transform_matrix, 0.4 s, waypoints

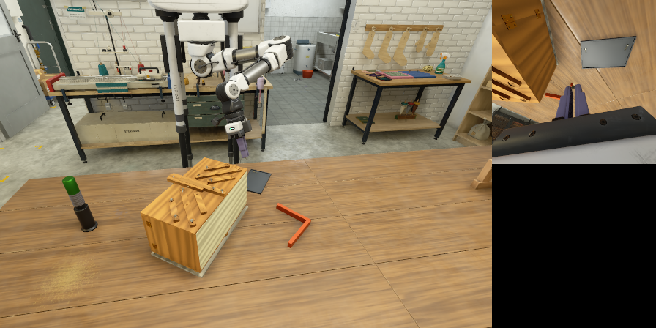R 708 121 932, 30 23 -93, -89 41 -19, 6. Base. Camera 1471 -5 1380, -83 14 -54, 16 99 2
matrix: -0.339 -0.891 0.302 0.708 -0.882 0.413 0.227 0.121 -0.327 -0.189 -0.926 0.932; gripper: 0.006
base: 0.000 0.000 0.000

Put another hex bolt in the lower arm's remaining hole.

matrix: -0.209 -0.966 0.150 0.764 -0.965 0.180 -0.189 0.103 0.156 -0.184 -0.970 0.993; gripper: 0.000
